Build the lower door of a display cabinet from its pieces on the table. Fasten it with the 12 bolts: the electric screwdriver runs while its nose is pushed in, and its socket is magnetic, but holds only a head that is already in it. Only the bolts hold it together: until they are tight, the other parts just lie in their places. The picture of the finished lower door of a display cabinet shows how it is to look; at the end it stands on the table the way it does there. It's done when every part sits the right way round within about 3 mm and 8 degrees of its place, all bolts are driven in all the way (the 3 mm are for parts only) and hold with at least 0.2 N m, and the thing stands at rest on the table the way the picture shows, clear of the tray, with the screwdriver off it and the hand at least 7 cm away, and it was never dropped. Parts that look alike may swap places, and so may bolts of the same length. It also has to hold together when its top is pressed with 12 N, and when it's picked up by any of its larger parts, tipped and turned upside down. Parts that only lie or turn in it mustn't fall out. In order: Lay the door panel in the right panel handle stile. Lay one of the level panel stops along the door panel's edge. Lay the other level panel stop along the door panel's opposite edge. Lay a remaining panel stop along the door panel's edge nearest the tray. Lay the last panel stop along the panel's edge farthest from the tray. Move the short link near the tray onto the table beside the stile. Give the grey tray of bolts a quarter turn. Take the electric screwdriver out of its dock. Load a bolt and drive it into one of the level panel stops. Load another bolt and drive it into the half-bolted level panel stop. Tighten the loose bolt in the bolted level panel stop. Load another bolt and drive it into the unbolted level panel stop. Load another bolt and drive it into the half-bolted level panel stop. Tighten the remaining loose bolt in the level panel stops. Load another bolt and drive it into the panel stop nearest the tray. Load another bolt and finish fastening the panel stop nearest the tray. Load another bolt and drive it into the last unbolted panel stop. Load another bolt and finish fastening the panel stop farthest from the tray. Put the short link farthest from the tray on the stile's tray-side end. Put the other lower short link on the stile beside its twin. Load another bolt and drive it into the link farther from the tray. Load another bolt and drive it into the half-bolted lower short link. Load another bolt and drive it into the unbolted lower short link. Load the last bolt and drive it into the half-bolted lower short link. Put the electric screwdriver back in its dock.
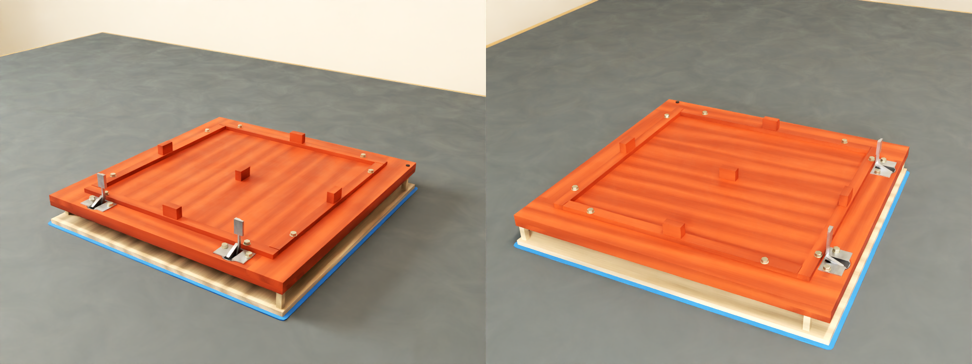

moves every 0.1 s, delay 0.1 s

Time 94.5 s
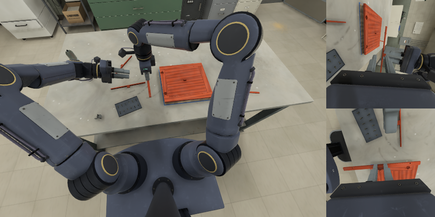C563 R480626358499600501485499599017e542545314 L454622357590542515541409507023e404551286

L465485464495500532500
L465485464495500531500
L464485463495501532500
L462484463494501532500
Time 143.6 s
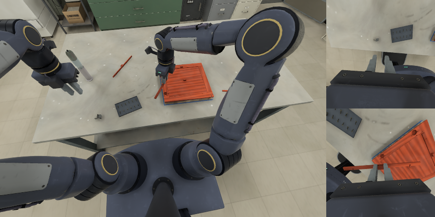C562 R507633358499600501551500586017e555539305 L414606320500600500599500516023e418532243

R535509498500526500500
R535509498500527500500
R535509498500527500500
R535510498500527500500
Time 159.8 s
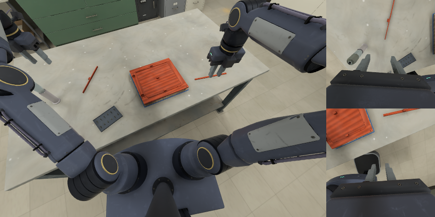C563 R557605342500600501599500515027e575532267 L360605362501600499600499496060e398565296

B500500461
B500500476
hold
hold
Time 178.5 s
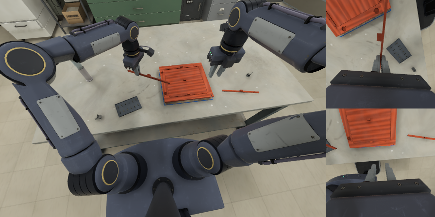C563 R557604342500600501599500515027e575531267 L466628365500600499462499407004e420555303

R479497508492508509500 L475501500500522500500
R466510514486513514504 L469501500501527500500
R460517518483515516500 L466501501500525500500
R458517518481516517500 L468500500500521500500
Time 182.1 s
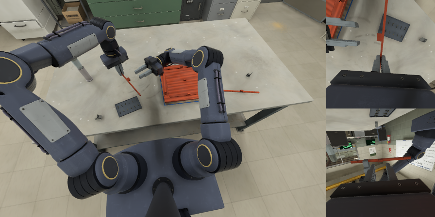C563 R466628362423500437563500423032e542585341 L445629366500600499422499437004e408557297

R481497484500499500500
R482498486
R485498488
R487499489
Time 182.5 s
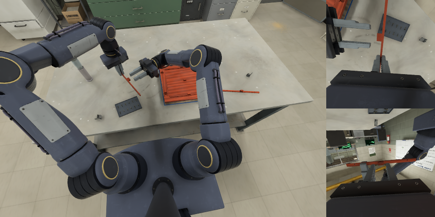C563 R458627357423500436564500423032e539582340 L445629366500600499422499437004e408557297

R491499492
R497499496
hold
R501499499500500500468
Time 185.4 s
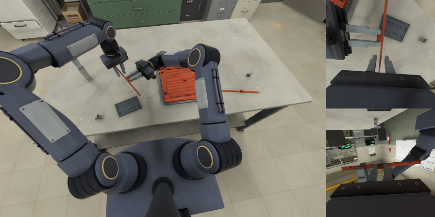C563 R455627355423500436564500423017e538582340 L445628365500600499423499437023e409556297

R499500498506500493500 L498469496500494500500
R498500497510500488500 L495471491500488500500
R497500496515500482500e486467482 L491481485500478500500
R497500496518500478500 L488491480500470500500
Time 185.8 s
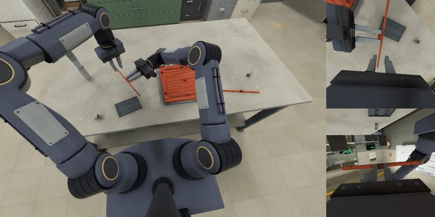C563 R455627354424517437564500423017e535572335 L443616363500600499432499427023e409551291

R497500497520500476500 L486495478500467500500
R498500497520500476500 L486495479500467500500
R499499498521500476500 L487495479500467500500e497489479
R500499499521500476500 L487495479500467500500
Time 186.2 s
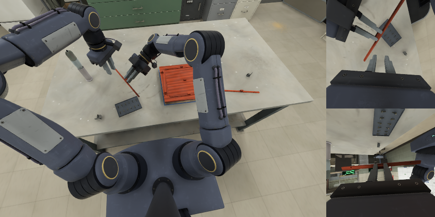C563 R453627353438559448564499423017e527556323 L437613354500600500475500403023e408545280

R500498499520500475500 L487495478500467500500
R501498499520500475500 L487495479500467500500
R501497499520500476500 L487494480499468500500
R501496499520500477500 L487494479499467500500
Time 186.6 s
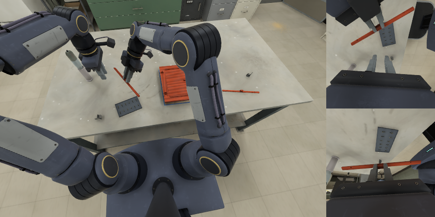C563 R454627353466589471564499423017e516548309 L431612346501600500524500403023e410540270

R501496500518500478500 L487495479500468500500
R502496500516500481500 L487495479500467501500
R502496500512500486500 L488494480500467500500
R501498499509499490500 L489493481500467500500
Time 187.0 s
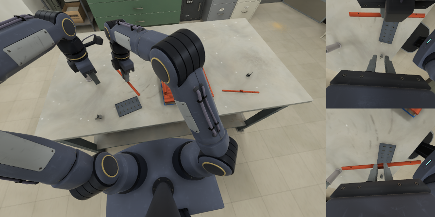C562 R454625354495600496563500422017e506547298 L424610336501600501572500431023e412536260

R501500498505499494500 L489493480499467500500
L488494479499467501500
L488495479499468501500
L488495480500469500500
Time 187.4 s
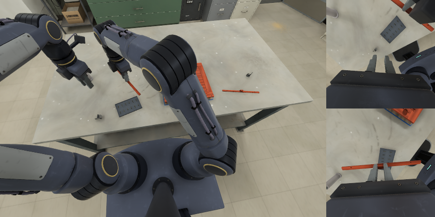C562 R454625354501600500564500423017e504547296 L419607327500600500596500474023e415533251

L488495481500470500500
L490495483500474500500
L493497487499482500500
L496498492499488500500
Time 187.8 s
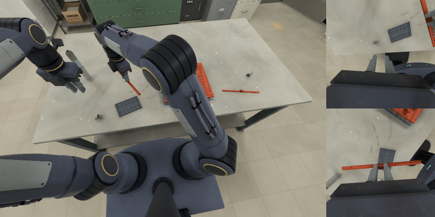C562 R454625354501600500564500423017e504547297 L415606321500600501600500509023e418532244

L499498496
hold
hold
hold
hold
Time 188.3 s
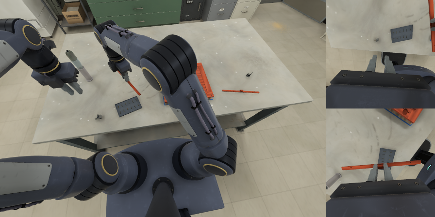C562 R454625354501600500564500423017e504547297 L414606320500600500599500516023e418532243

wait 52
R504500501500496500500
R508501503500490500500
R513503505500484500500
R516504506500478500500
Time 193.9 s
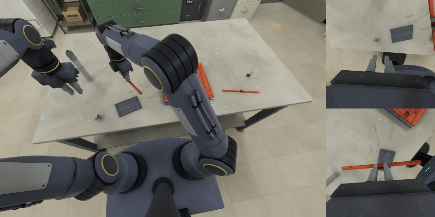C562 R456625355501600500571500430017e506547298 L414606320500600500599500516023e418532243

R519505508500475500500
R519505508500474500500
R520505509500474500500
R520506509500473500500
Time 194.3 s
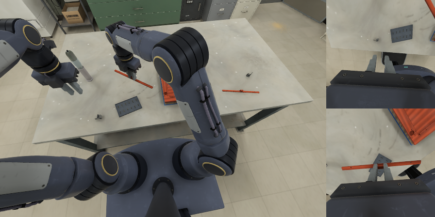C562 R464628359501600500592499461017e512546302 L414606320500600500599500516023e418532243

R519506509500474500500
R519506508500474500500
R519506508500473500500
R520505509500474500500
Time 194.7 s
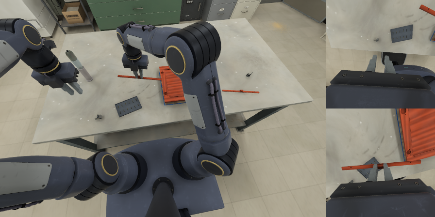C562 R472631363501600501600499500017e518545306 L414606320500600500599500516023e418532243

R520505509501474500500
R520506508500474500500
R520506508500474500500
R519505509500474500500
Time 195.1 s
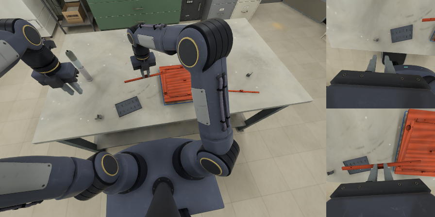C562 R481634368500600501590499544017e525545310 L414606320500600500599500516023e418532243

R519505508500473500500
R520506509500473500500
R520506509500474500500
R519505508500474500500
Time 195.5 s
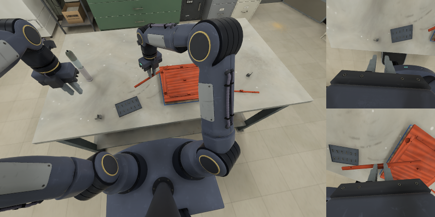C562 R489637372500600501566499575017e532547314 L414606320500600500599500516023e418532243

R519505508501473500500
R519506508501473500500e512503506
R518506508500474500500
R519506509500474500500
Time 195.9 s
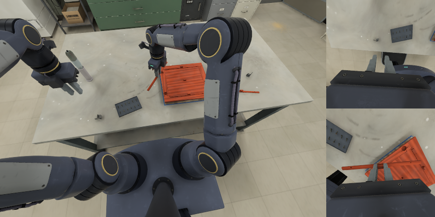C562 R495639376499600502536499593017e538548317 L414606320500600500599500516023e418532243

R520507509500474500500
R519507508500474500500
R515511505500479500500
R510516503501486500500
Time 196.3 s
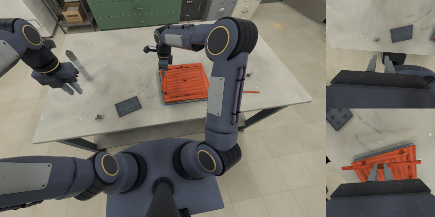C562 R503643380499600501498499600017e544550320 L414605320500600500599500516023e418532243

R506522502501493500500
R503527501500497500500
R502526500
R501522499
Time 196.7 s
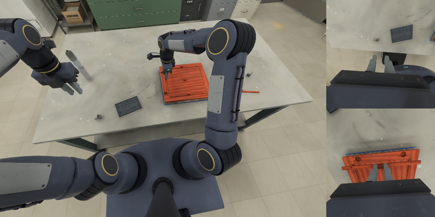C562 R505653381499600501488499599017e543555325 L414605320500600500599500516023e418532243

R500512499
hold
hold
hold
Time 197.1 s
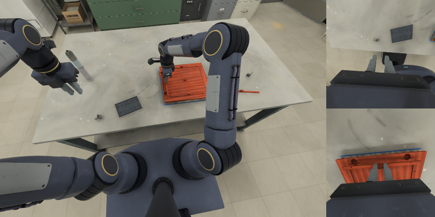C562 R505658381499600501488498599017e543556326 L414605320500600500599500516023e418532243

R500499499500499500500
hold
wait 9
R501502499
R503508500
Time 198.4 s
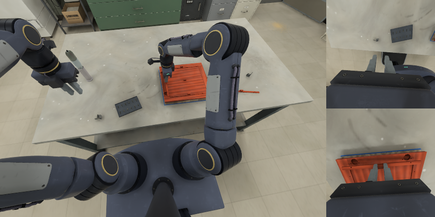C562 R505658380499600501487498599017e543556326 L414606320500600500599500516023e418532243

R504511500
R503507499
R502501499
R502500500
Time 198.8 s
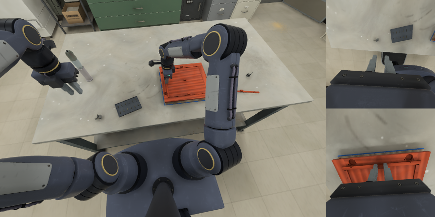C562 R506661381499600501487499599017e543557327 L414606320500600500599500516023e418532243

R503500500
R502501500
hold
R500500499
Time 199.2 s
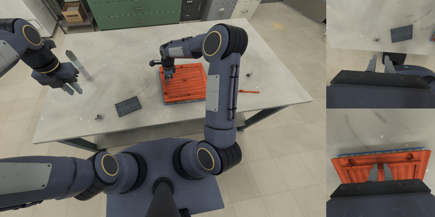C562 R507662381499600501487498599017e543558327 L414605320500600500599500516023e418532243

R500500499
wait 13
R500500499500500500515
R500500499500500500510
hold
hold
hold
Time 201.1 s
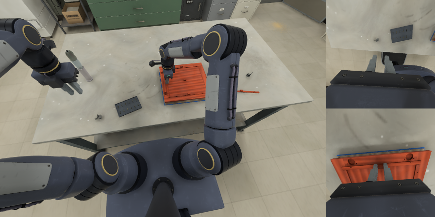C562 R506662381499600501487499599027e543558327 L414606320500600500599500516023e418532243

hold
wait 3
R501493500
R501485499
R501479499
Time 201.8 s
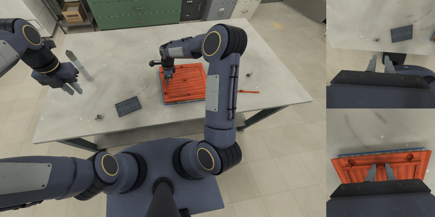C563 R507660381499600501487498599027e544556326 L414606320500600500599500516023e418532243

R501477499
R501481500
R500487499
R500492499
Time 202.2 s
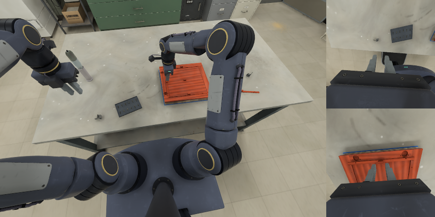C562 R507652381499600501487498599027e545553323 L414605320500600500599500516023e418532243

hold
hold
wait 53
R501499499
R508499498500503500500
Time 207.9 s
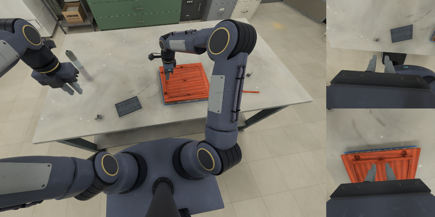C562 R507651381499600501487499599027e545553323 L414606320500600500599500516023e418532243

R518498497500507500500
R531497496500512500500
R540497495500516500500
R545496495500519500500
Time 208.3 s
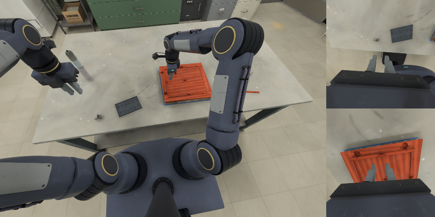C562 R516650380499600501500499600027e551550320 L414606320500600500599500516023e418532243

R549496495500520500505
R550496494500520500500
R550497494500520500500
R549496495500520500500
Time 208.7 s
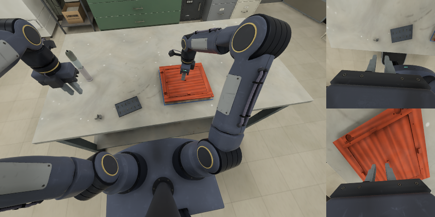C562 R540648378499600502533499594032e560546314 L414605320500600500599500516023e418532243

R549496494500520500500
R548496494500520500500
R550496494500520500500
R548496494500519500500
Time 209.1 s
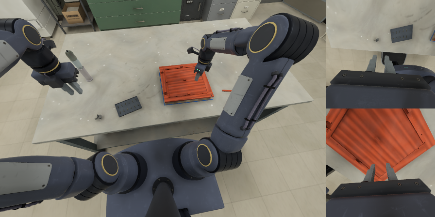C562 R561647375500600502560499580032e567544310 L413605320500600500599500516023e418532243

R549496495500520500503
R549497495500520500500
R549497495500520500500
R550496494500520499500
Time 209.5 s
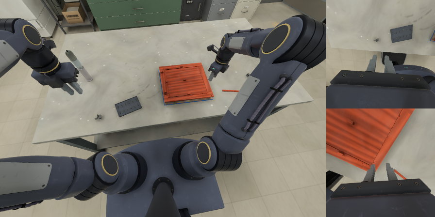C562 R580646374500600502579499561033e573545307 L413605320500600500599500516023e418532243

R547496494500520500496
R548496494500520500500
R549496494500520500500
R549496494500520500500
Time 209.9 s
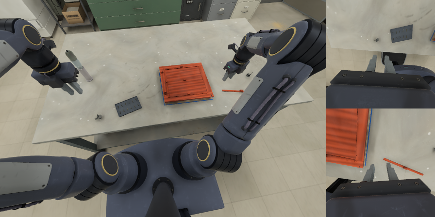C562 R604644371500600502595499531031e578547307 L413605320500600500599500516023e418532243

R548497495500520500500
R546497495500519499500e510512509
R543498495500517499500
R534498495500514500500
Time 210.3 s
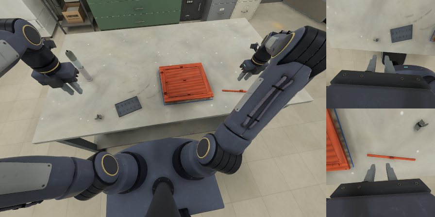C562 R624643369501600501600499503031e583552310 L413605320500600500599500516023e418532243

R524498495500510500504
R512498497500505500500
R504499499
hold
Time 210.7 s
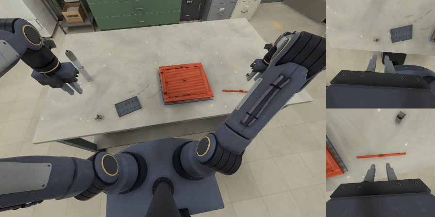C562 R631643368500600501600500494031e585554311 L413605320500600500599500516023e418532243

R499499499500500499504
R499499499500500499497
hold
hold
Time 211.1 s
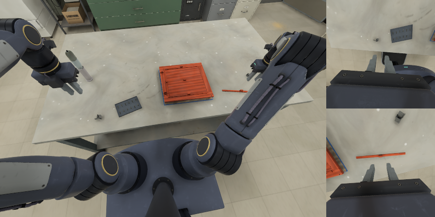C562 R631643368501600501600499494032e585554311 L413605320500600500599500516023e418532243

hold
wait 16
R500503499
R499512499
R499523499
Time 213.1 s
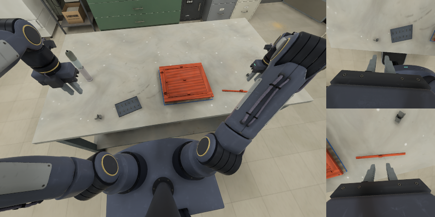C562 R631647368501600501600499494032e585555312 L413605320500600500599500516023e418532243

R499531499
R500535499
R500535499
R500530499
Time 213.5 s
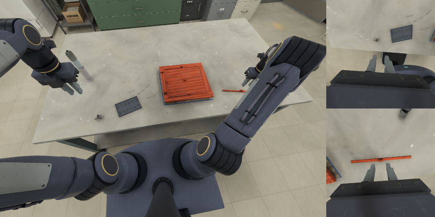C562 R631661368501600500600499494032e588561316 L413605320500600500599500516023e418532243

R499523499
R499518499
R499514499
R500510499
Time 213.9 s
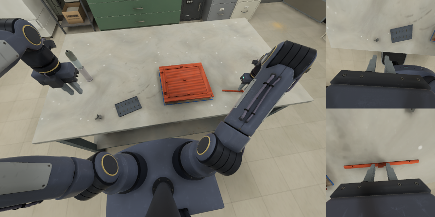C562 R631670368501600501600499494032e589565319 L413605320500600500599500516023e418532243

hold
R500500499
R499498499501500500468
hold
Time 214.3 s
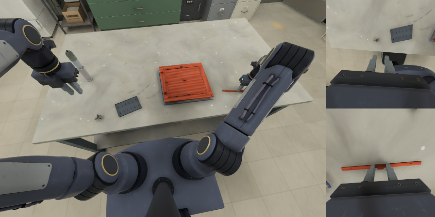C562 R631671368501600501600499494032e590566319 L413605320500600500599500516023e418532243

hold
hold
hold
hold
